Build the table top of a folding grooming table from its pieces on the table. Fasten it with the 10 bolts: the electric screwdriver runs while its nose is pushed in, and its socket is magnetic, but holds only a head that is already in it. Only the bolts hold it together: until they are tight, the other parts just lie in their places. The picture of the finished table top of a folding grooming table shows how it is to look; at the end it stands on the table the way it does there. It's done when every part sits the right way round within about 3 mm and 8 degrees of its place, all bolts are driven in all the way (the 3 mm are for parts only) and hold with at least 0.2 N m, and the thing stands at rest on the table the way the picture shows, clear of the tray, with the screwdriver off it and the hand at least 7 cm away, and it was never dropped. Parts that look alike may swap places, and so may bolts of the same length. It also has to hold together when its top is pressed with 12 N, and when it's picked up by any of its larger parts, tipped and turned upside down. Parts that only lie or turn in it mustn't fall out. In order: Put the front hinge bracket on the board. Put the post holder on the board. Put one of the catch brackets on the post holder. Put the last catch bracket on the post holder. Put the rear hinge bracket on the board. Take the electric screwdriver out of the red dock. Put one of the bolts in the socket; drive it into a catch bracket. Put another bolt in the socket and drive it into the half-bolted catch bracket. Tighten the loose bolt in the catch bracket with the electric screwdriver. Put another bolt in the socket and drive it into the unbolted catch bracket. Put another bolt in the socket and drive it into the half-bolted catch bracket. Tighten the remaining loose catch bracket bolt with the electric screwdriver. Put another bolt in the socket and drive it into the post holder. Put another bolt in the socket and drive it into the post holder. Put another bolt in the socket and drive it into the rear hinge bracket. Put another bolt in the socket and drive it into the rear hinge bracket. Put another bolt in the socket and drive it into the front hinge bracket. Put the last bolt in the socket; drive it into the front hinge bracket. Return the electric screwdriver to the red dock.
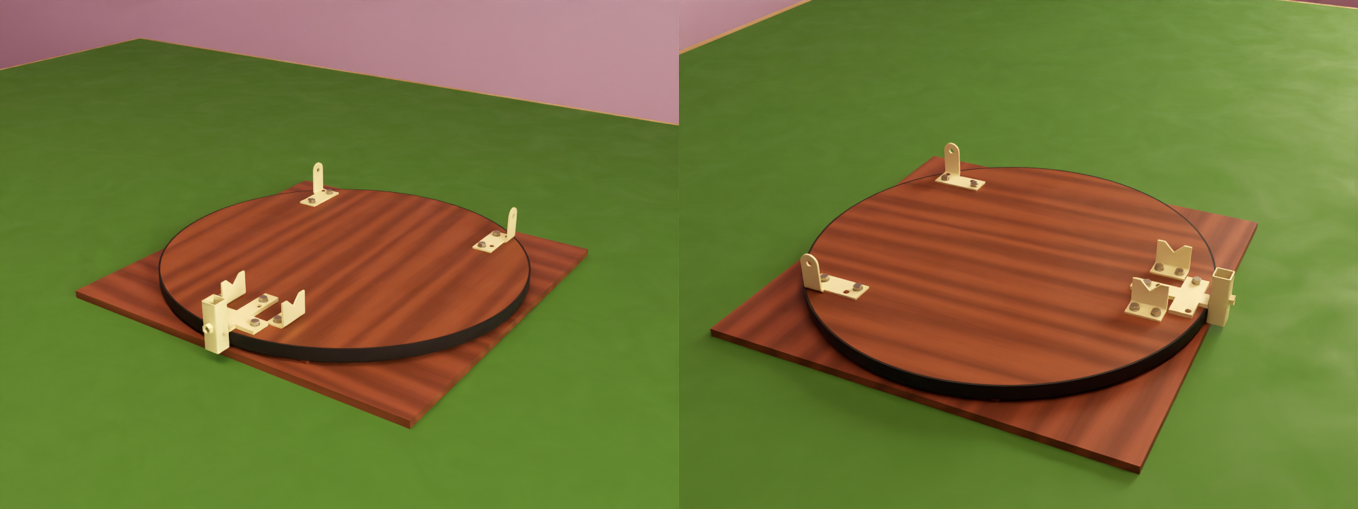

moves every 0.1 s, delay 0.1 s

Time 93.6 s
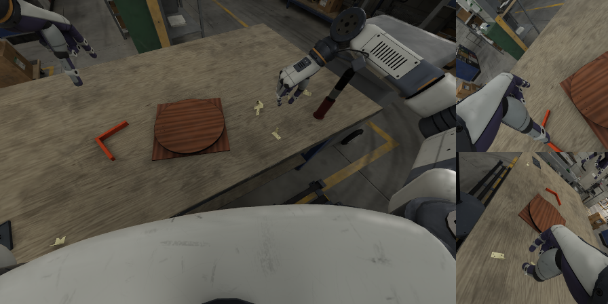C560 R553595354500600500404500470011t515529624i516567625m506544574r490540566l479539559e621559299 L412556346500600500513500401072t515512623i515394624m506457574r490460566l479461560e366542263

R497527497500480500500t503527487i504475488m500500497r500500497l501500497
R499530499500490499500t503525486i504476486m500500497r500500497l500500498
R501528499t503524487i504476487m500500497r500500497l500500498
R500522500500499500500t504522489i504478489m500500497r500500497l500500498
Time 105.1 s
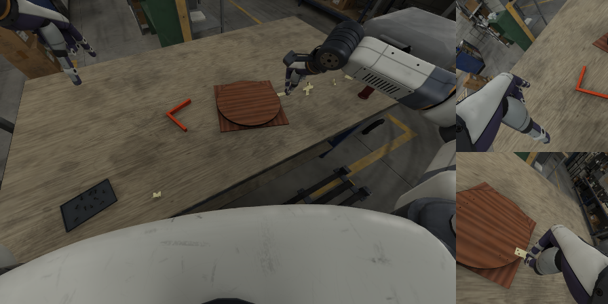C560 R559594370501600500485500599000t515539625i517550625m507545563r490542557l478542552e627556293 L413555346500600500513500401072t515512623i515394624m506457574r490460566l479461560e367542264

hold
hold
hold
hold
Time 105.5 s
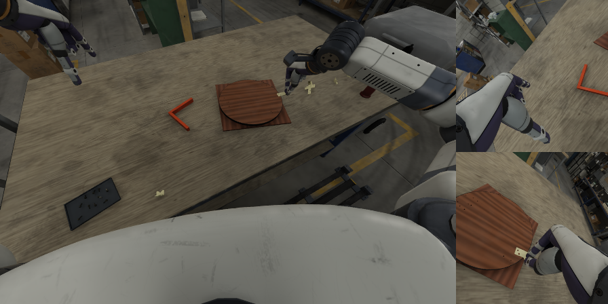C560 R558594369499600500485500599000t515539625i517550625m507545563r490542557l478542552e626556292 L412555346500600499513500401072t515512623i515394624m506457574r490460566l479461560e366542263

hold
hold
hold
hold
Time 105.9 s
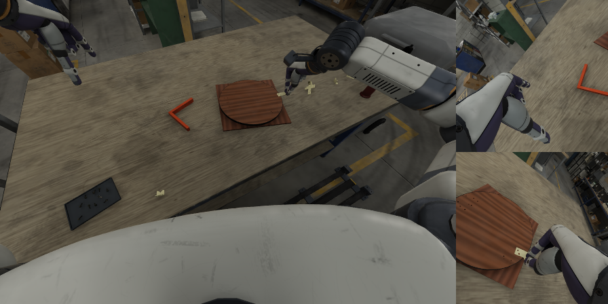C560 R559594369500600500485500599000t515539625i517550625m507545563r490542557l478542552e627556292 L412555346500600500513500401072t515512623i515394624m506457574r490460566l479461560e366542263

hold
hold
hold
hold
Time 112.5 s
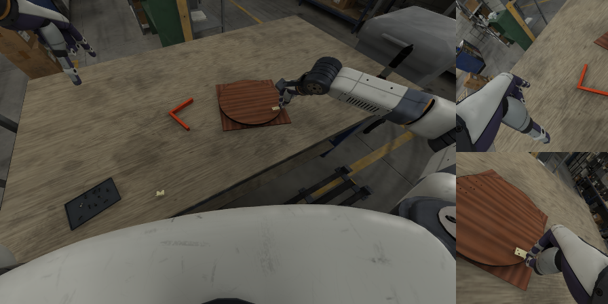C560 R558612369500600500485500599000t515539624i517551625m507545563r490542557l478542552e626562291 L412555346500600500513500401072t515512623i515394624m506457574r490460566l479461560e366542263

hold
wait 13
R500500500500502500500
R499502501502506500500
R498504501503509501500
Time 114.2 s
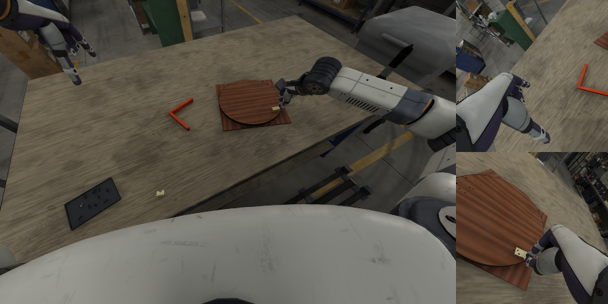C560 R558612369500600500487500599000t515539624i517551625m507545563r490542557l478542552e626562291 L412555346500600500513500401072t515512623i515394624m506457574r490460566l479461560e366542263

R498506501502510501500
R499508501502507501500
R500511501501504500500
R500510500
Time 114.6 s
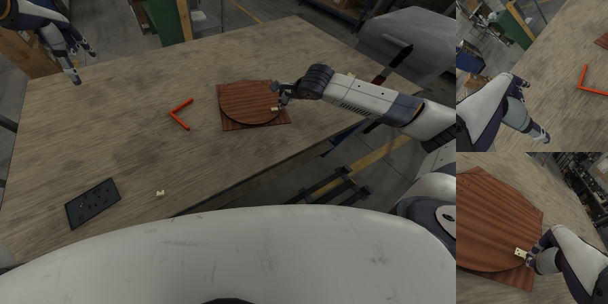C560 R557615370499600504499496600000t515539624i517551625m507545563r490542557l478542552e625564292 L412555346500600500513500401072t515512623i515394624m506457574r490460566l479461560e366542263

hold
hold
R500500500
hold
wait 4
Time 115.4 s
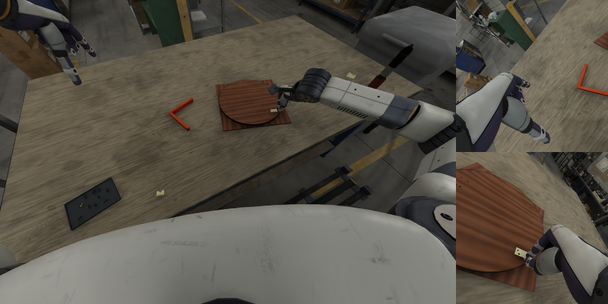C560 R557617370499600504499496600000t515539624i517551625m507545563r490542557l478542552e625565292 L412555346500600500513500401072t515512623i515394624m506457574r490460566l479461560e366542263

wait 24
R500501499
R500502499501499501500
R499502499
R499502500
hold
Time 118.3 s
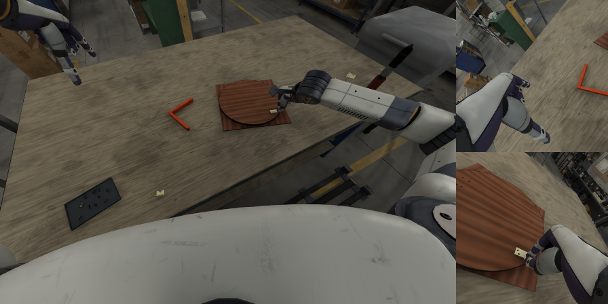C560 R557618369498600505499495600000t515539624i517551625m507545563r490542557l478542552e625565292 L412555346500600500513500401072t515512623i515394624m506457574r490460566l479461560e366542263

hold
hold
hold
hold
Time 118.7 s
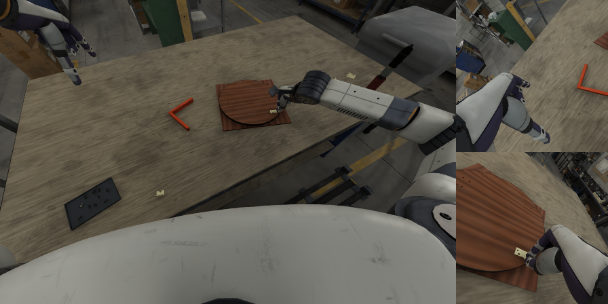C560 R557618369498600505499495600000t515539624i517551625m507545563r490542557l478542552e625565292 L412555346500600500513500401072t515512623i515394624m506457574r490460566l479461560e366542263

hold
hold
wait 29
Rt502509497i501497499
Rt501508498i500497499m500500501r499500501
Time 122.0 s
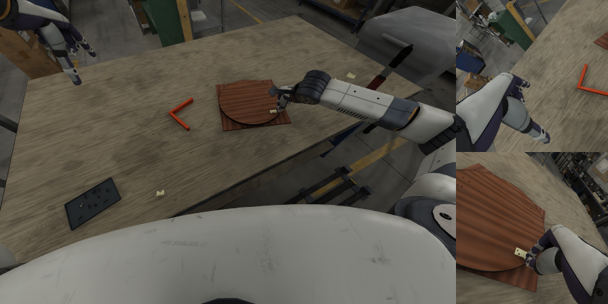C560 R557618369498600505499495600000t515539624i517551625m507545563r490542557l478542552e625565292 L412555346500600500513500401072t515512623i515394624m506457574r490460566l479461560e366542263

Rt501505498i500498499
Rt500501500i500499500m500499500r501500500
Rt500499500i500502501m500500499r501500499
Rt500497500i499504501
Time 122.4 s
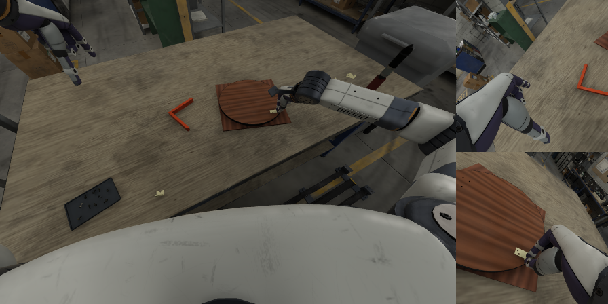C560 R557618369498600505499495600000t515538625i517551625m506545564r490542557l478542552e625565292 L412555346500600500513500401072t515512623i515394624m506457574r490460566l479461560e366542263

Rt500496500i499505501
hold
Rt500499500i499506501m500499502r500499502l500499501
Rt500503500i499505500m500499506r499499504l500500503
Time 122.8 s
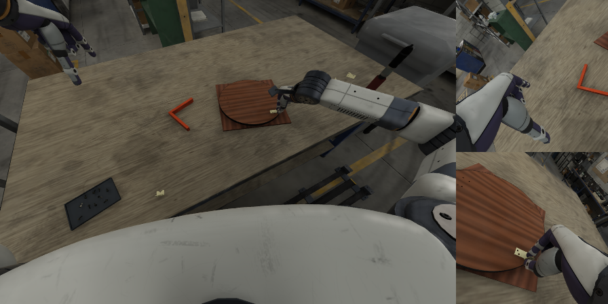C560 R557618369498600505499495600000t515534625i516553626m507545563r491542557l478542552e625565292 L412555346500600500513500401072t515512623i515394624m506457574r490460566l479461560e366542263

Ri499504500m500498507l501498505
Ri500503500m500499507r500499506l500499503
Ri499503500m500500505
Ri499504500r500500504l500499503
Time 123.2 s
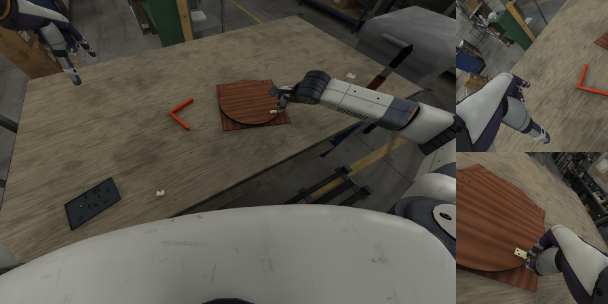C560 R557618369498600505499495600000t515537625i516553626m507543571r490541561l478540556e625565292 L412555346500600500513500401072t515512623i515394624m506457574r490460566l479461560e366542263

Ri499505500
Ri499505500
Ri499505500
Ri499504500
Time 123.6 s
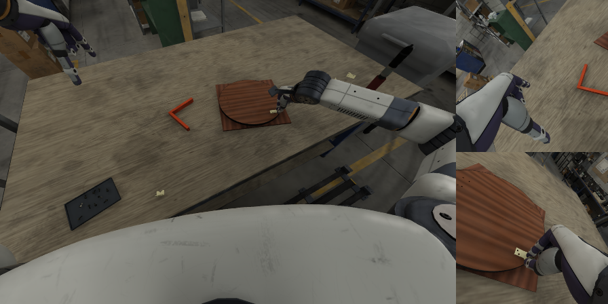C560 R557618369498600505499495600000t515537625i516553626m507543573r490541565l478539559e625565292 L412555346500600500513500401072t515512623i515394624m506457574r490460566l479461560e366542263

Ri499504500
Ri499504500
Ri499504500
Ri499504500
Ri499505500
Ri499505500
Ri499505500
Ri499504500
Ri499504500
Ri499504500
Ri499504500
Ri499504500
Ri499505500
Ri499505500
Ri499505500
Ri499504500
Ri499504500
Ri499504500
Ri499504500
Ri499504500
Ri499505500
Ri499505500
Ri499505500
Ri499504500
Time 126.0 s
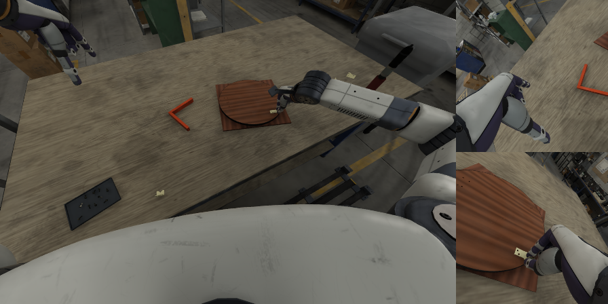C560 R557618369498600505499495600000t515537625i516553626m507543573r490541565l478539559e625565292 L412555346500600500513500401072t515512623i515394624m506457574r490460566l479461560e366542263

Ri499504500
Ri499504500
Ri499504500
Ri499504500
Ri499505500
Ri499505500
Ri499505500
Ri499504500
Ri499504500
Ri499504500
Rt500497499i499508500
hold
Ri499505499m500500501r500500501
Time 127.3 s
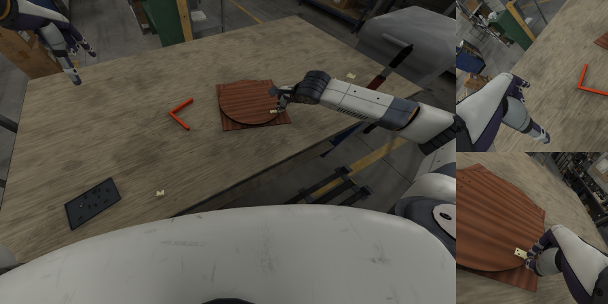C560 R557618369498600505499495600000t515536624i516556626m507543573r490541565l478539559e625565292 L412555346500600500513500401072t515512623i515394624m506457574r490460566l479461560e366542263

hold
Rl500500501
R500498500
R500493500
R500483499e501491501
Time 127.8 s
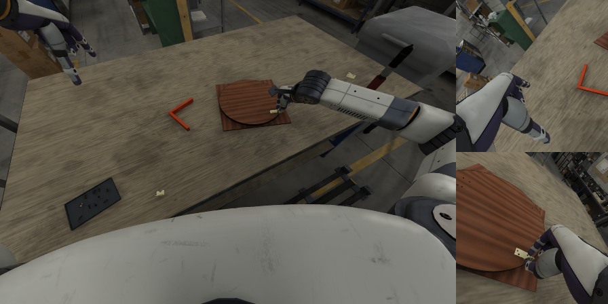C560 R557617369498600505499495600003t515534624i516559625m507543574r490541566l478539560e625565292 L412555346500600500513500401072t515512623i515394624m506457574r490460566l479461560e366542263

R500472499
R501459499
R502451498
R504446496499498499500
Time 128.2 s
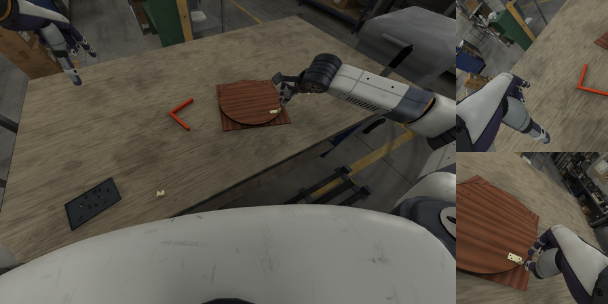C560 R557604369498600505499495600003t515534624i516560625m507543574r490541566l478539560e626562292 L412556346500600500513500401072t515512623i515394624m506457574r490460566l479461560e366542263

R505445493498497499500t500499500i500501500
R505444493498496499500
R505444494498496500500e501479501
R505448494498497500500i500501500
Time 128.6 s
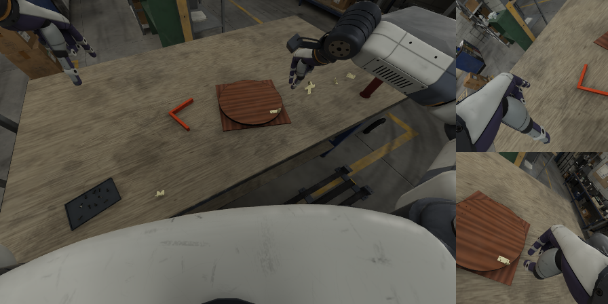C560 R559582366499600503494497600004t515533624i516560625m507543574r490541566l478539560e627555292 L412556346500600500513500401072t515512623i515394624m506457574r490460566l479461560e366542263

R505451494498497499500
R504458494498497499500
R503464496499497500500
R502473497
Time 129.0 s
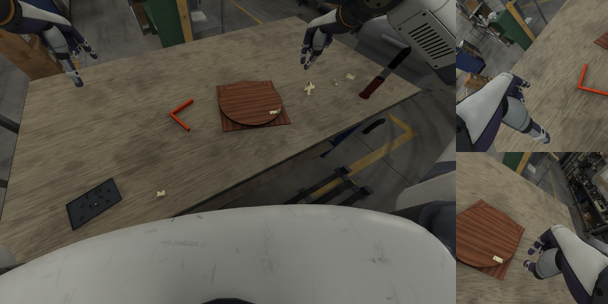C560 R561563364499600501490499599004t515533624i516561625m507543574r490541566l478539560e626549294 L412557346500600500513500401072t515512623i515394624m506457574r490460566l479461560e366542263

R502479498499499500500
R501489499
hold
hold
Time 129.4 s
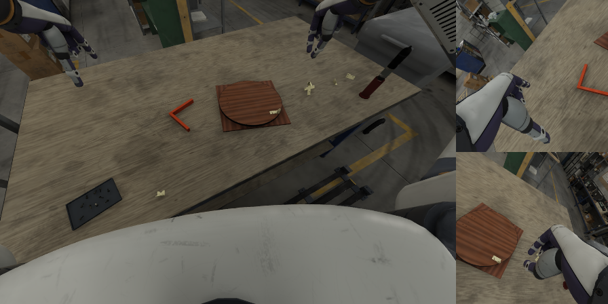C560 R562556363499600500488500599004t515533624i516561625m507543574r490541566l478539560e625546295 L412557346500600500513500401072t515512623i515394624m506457574r490460566l479461560e366542263

hold
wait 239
R501500501500499499500t500499500i499501500
R504505508500495496500
R509512517499491492500t501498500i500502500
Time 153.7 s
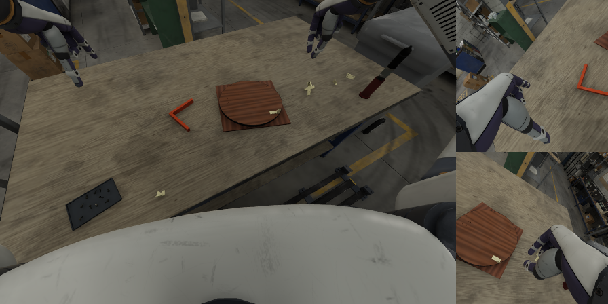C560 R562557364500600500487500599005t515533624i515561625m507543574r490541566l478539560e625546295 L412557346500600500513500401072t515512623i515394624m506457574r490460566l479461560e366542263

R514521527498485488500
R517526533498481485500t500498500i500502500
R518529535498479483500
R519530535498478482500
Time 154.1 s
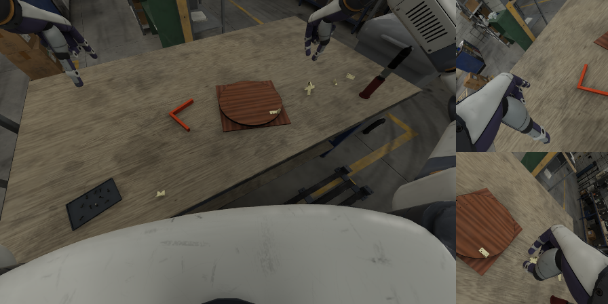C560 R568565375518598499466507594008t515531624i516563625m507543574r490541566l478539560e623548298 L412557346500600500513500401072t515512623i515394624m506457574r490460566l479461560e366542263

R520531534498479482500
R521533535498478482500t500499500i500502500
R521532535498478482500
R521531534498478483500t500498500
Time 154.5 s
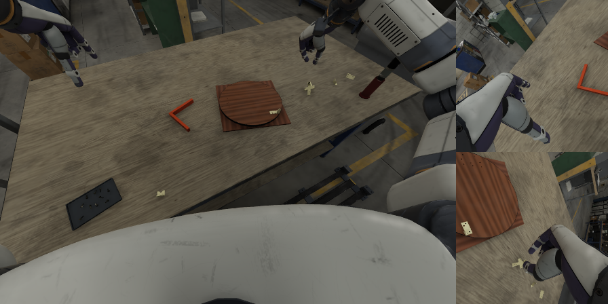C560 R578578389542591504443523579009t515530624i516564625m507543574r490541566l478539560e617550304 L412556346500600500513500401072t515512623i515394624m506457574r490460566l479461560e366542263

R521530534498478483500
R521530534498478482500t500498500i499502500
R521529534498478482500e482503514
R522529533498478483500 Le500500500
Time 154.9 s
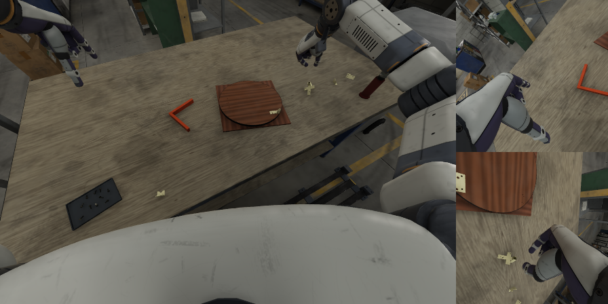C560 R587590404560579517429542557012t515528624i515566625m507543574r490541566l478539560e610553310 L412556346500600500513500401072t515512623i515394624m506457574r490460566l479461560e366542263

R521528531499480484500
R517529527499482486500
R512531517499488490500
R506529509500494495500
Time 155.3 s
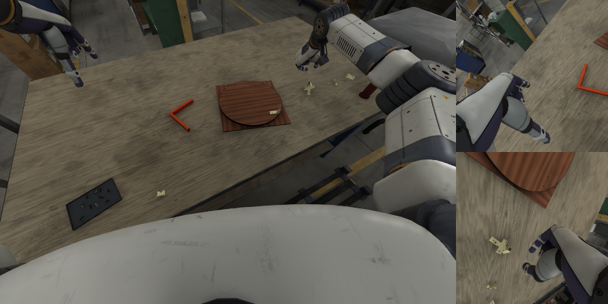C560 R595602416569566531427558537013t515527624i515566625m507543574r490541566l478539560e602554316 L412557346500600500513500401072t515512623i515394624m506457574r490460566l479461560e366542263

R503527503
R501521500
R500513499
hold
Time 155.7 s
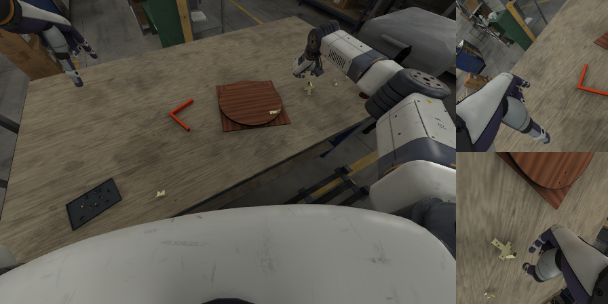C560 R597612417569564533428560534013t515527624i515566625m507543574r490541566l478539560e600559317 L412556346500600500513500401072t515512623i515394624m506457574r490460566l479461560e366542263

R500501500500499500500
R500500500
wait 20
R501501500
R505507497
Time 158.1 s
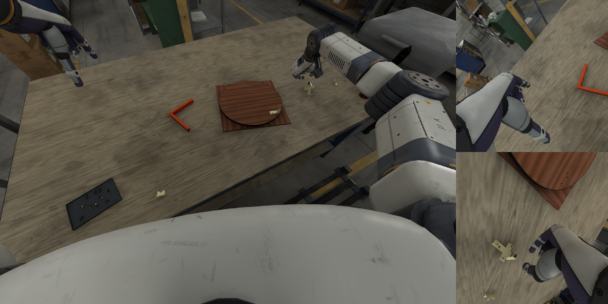C560 R597612417569564534428560534013t515527624i515566625m507543574r490541566l478539560e600560317 L412557346500600500513500401072t515512623i515394624m506457574r490460566l479461560e366542263

R509514494500501500500
R512518494
R512518496
R512516499
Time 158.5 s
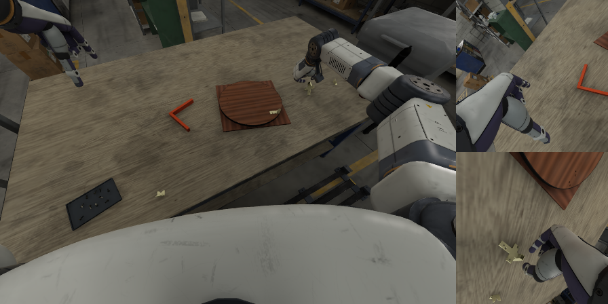C560 R600617416569564534428560535013t515527624i515566625m507543574r490541566l478539560e602562315 L412556346500600500513500401072t515512623i515394624m506457574r490460566l479461560e366542263

R510511502
R506506502
R502502501
hold
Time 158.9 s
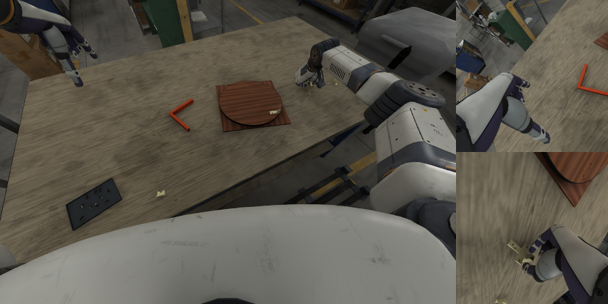C560 R604622416569564533428560535013t515527624i515566625m507543574r490541566l478539560e602564315 L412557346500600500513500401072t515512623i515394624m506457574r490460566l479461560e366542263

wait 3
Ri500499500
Rt500504500i500495500
hold
Ri501495500
Rt500503500i501495500
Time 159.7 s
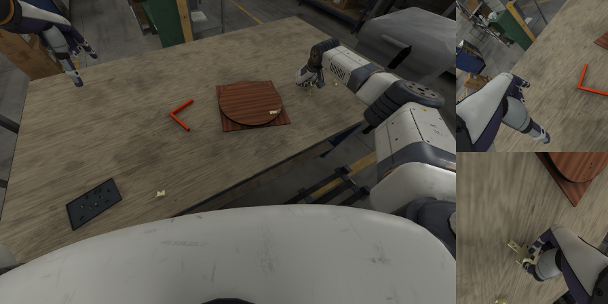C560 R604622416569564534428560535008t515530624i515563626m507543574r490541566l478539560e602564315 L412557346500600500513500401072t515512623i515394624m506457574r490460566l479461560e366542263

Rt500503500i501495500
Rt500503500i500496500
Rt500501501i500499500
Rt500503499i500495498m500500499r500500499l501500499
